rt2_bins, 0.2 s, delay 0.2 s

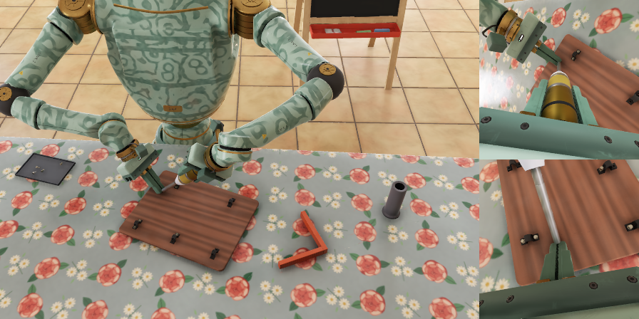R 429 2 25, 26 55 -79, 90 -43 0, 2. L 479 109 142, -26 -60 -76, -10 80 -59, 37. Base. Camera 1279 308 1012, -70 -6 -71, -8 100 -1

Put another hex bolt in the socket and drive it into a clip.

0 128 128 128 128 128 128 217 128 128 128 128 128 128 193 128 128 128
